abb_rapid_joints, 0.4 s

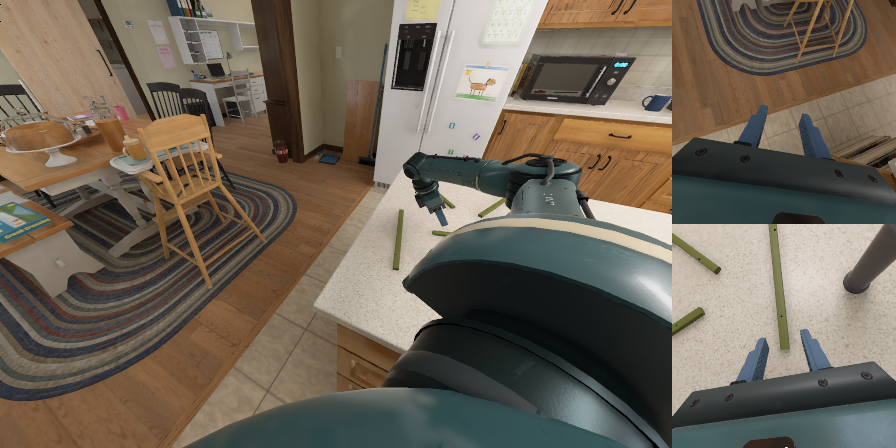R joints 61 83 -77 68 65 -93 -54, 287 -711 81, -42 -37 -83, -66 75 0, 45. L joints 69 64 -53 125 64 -82 -135, 491 248 260, 63 -11 -77, -17 -98 0, 45. Torso joints 345. Base. Head -43 39. Camera 92 -58 524, 57 -53 -63, -68 -73 0
T_ROB_R: MoveAbsJ [60.8,82.9,-77.1,67.7,64.7,-93.2,-54.2], vmax, fine, tool0;
T_ROB_R: g_MoveTo 45.4;
T_ROB_L: MoveAbsJ [68.6,64.0,-52.7,124.7,63.8,-81.6,-135.1], vmax, fine, tool0;
T_ROB_L: g_MoveTo 44.9;
Set_torso [344.9];
Set_base [0.0,0.0,0.0];
Set_head [-42.9,38.9];

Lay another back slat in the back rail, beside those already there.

T_ROB_R: MoveAbsJ [65.5,80.3,-83.2,59.2,67.3,-92.3,-54.6], vmax, fine, tool0;
T_ROB_L: MoveAbsJ [68.4,64.1,-52.8,124.7,63.7,-81.5,-135.0], vmax, fine, tool0;
Set_torso [346.0];
Set_base [-0.2,-0.1,0.0];
Set_head [-42.7,38.9];
